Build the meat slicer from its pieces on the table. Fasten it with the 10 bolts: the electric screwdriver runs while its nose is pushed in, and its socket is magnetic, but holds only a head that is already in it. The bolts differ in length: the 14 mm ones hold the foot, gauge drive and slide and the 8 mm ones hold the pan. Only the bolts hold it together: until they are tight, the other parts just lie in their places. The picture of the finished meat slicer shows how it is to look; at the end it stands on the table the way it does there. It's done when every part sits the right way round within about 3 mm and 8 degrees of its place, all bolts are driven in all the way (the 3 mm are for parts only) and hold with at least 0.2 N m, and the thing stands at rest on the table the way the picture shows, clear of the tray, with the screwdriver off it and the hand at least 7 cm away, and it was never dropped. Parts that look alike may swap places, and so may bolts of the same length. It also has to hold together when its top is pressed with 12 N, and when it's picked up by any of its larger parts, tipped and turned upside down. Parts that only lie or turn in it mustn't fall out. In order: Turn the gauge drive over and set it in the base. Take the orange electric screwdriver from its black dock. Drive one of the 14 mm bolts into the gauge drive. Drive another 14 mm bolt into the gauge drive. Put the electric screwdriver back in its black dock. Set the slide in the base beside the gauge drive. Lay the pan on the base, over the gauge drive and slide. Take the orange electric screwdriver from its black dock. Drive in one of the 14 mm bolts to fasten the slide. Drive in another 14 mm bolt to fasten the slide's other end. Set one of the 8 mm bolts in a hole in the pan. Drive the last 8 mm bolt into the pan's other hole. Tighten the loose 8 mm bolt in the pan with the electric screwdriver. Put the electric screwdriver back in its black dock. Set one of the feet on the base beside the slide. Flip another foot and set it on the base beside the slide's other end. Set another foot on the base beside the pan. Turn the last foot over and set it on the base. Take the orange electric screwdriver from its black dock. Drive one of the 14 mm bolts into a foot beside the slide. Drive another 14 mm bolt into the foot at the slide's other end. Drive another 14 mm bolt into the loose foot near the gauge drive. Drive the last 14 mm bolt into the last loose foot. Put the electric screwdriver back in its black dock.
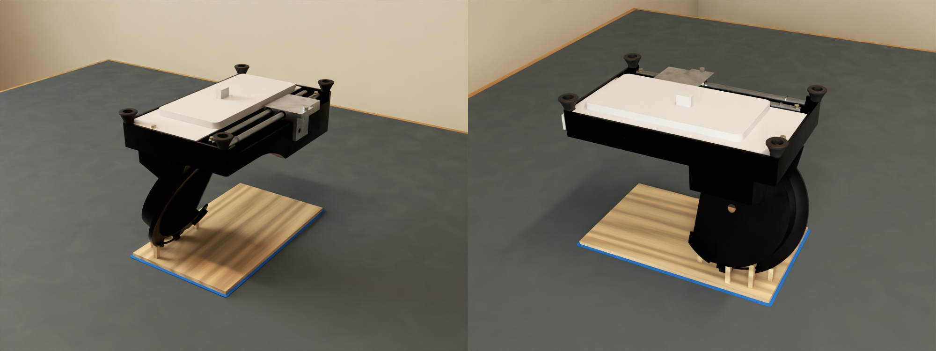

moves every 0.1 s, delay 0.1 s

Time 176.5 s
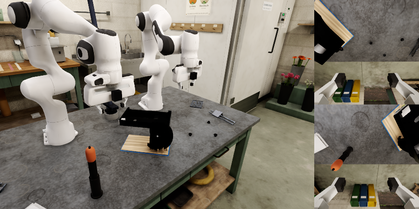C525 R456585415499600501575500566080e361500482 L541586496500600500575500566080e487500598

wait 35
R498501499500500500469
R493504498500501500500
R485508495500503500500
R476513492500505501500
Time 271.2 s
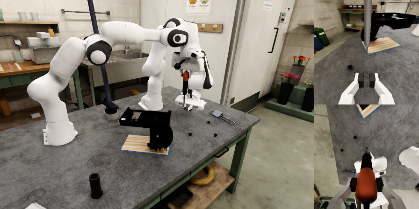C525 R540576513500600499424500565034e424533484 L547633525453525415412497547010e528509583

R477483481499496500500 L513496534518500504500
R471480476499494499500 L516496543522500505500
R467479474498493500500 L517499549525499505500
R464480472498492500500 L518502551525498504500
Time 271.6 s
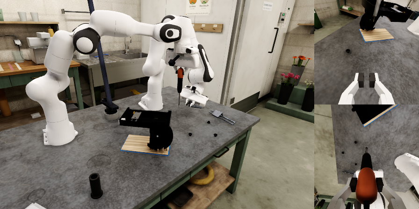C525 R528569504501600498419502558034e410518479 L554632542452547426412478543010e520504590

R463482471498490500500 L518505550524497502500
R462485470497489501500 L518506549524496501500
R461487471497488501500 L518504550524495500500
R461489472497486502500 L518505550523495499500
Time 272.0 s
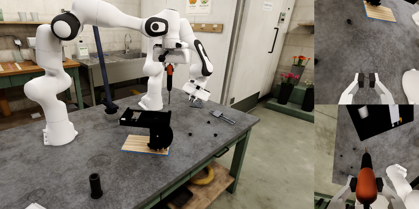C525 R512563493501600494410504544034e392507479 L563634563456569443410465527010e514502596

R462490471497484502500 L518508549523494498500
R462492471497482503500 L517510548522493497500
R462492470497481502500 L517510549521492496500
R461495470498480503500 L518512550521492494500
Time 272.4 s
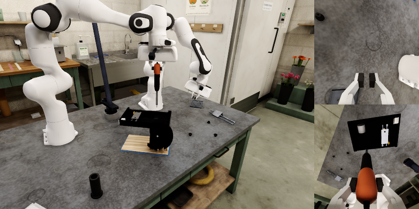C525 R495559481501600491402502518034e374501483 L571637583464586462407464506010e513502599

R462497470500480503500 L520514550520492493500
R463500470501479503500 L520516549518491492500
R465502470503478503500 L519517548516491491500
R467507472504478502500 L517518548515491490500
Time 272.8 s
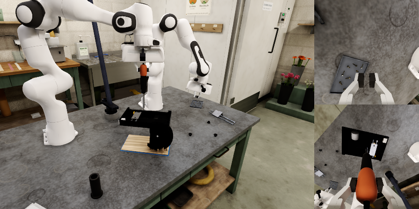C525 R478560469500600493401499486034e359500487 L581643603479596481404476485010e519504599

R469511475504481501500e475502506 L515518547514491490500
R477513483504486501500 L515518545513491489500
R486512490502492501500 L516519541511492489500
R493510495501496501500 L512516532508495492500
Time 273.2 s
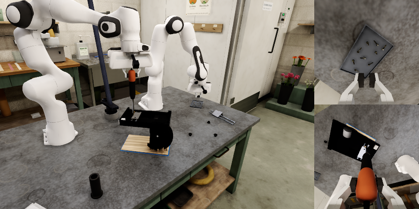C525 R468565462500600499407500465034e351501488 L588651622496600496405495470010e529508599

R497507499 L508512521505497495500
L505506511503498497500
hold
hold
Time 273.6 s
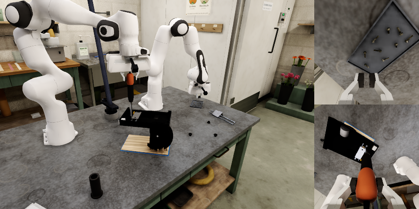C525 R467567462500600500407500463034e351501488 L591654627501600500406501467010e534510599

hold
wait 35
R500500500 L501501499
R500502499 L502504497
R499505499 L503508494
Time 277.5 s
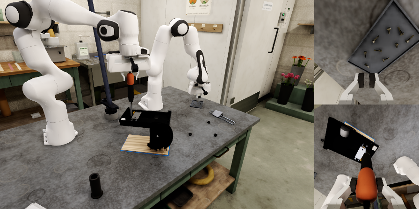C525 R467568462500600499407500463034e351501488 L591654627501600500406501467010e535511599

R499507498 L504514491
R500507499 L505518490500499500500
R500505499 L503517493
R500502500 L501513498
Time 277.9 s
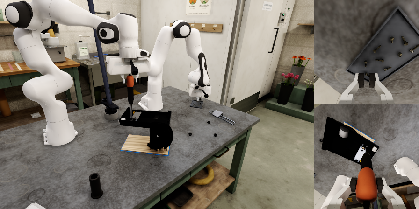C525 R467571461500600500407500463034e351501488 L592660623500600500406501466010e542515598

R500501500 L501508501
L501505501
R500502500 L501502501
hold
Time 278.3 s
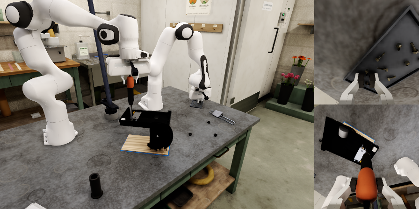C525 R467571461500600500407500463034e351501488 L593663623501600500406501466010e544517599

L500501500
hold
hold
hold
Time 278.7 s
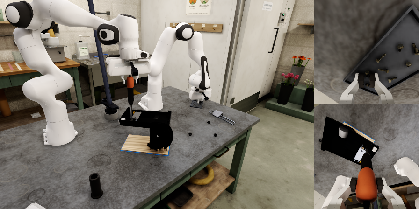C525 R467571461500600500407499463034e351501488 L593664623501600500406501466010e544517599

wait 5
R499500501
R499498501
R500497501
hold
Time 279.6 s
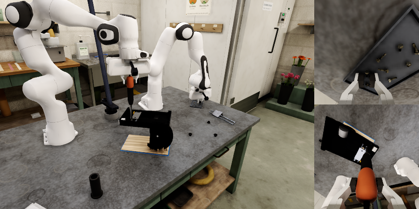C525 R467571461500600499407500463034e351501488 L593664623501600500406501466010e544517599

R501499500
hold
R500501500
R500501500
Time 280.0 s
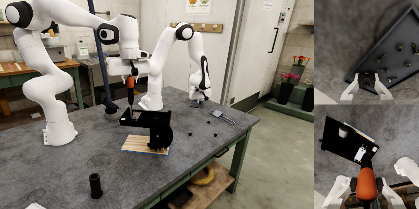C525 R467571461500600500407500463034e351501488 L593664623501600500406501466010e544517599

R500501500
R500501500
hold
R499500500
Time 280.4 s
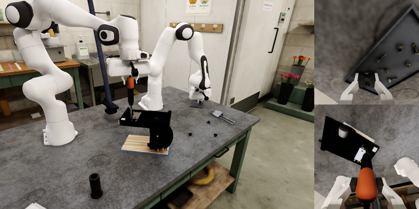C525 R467572461500600500407500463034e351501488 L593664623501600500406501466010e544517599

hold
hold
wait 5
L499500501
hold
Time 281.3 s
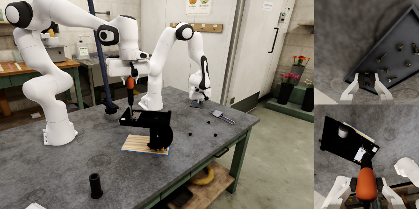C525 R467572461500600500407500463034e351501488 L593664624501600500406501466010e544517599

L499500501
hold
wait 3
L500500500500500500490
R500500500
